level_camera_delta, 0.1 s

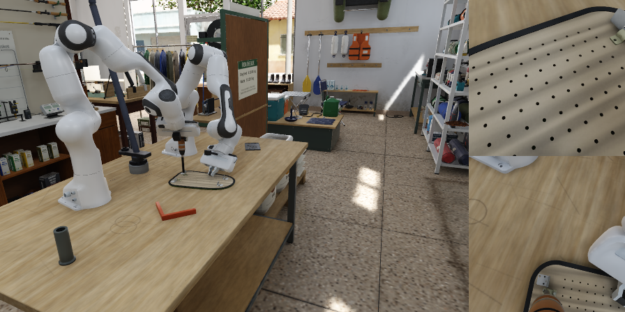R -266 405 1491, 6 82 57, 99 0 -11, 33. L -125 580 1468, -46 70 -55, -76 1 65, 0. Camera 605, -1 32 95, 100 2 0

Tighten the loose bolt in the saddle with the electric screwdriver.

R511501497501500500490 L499505501500500500500
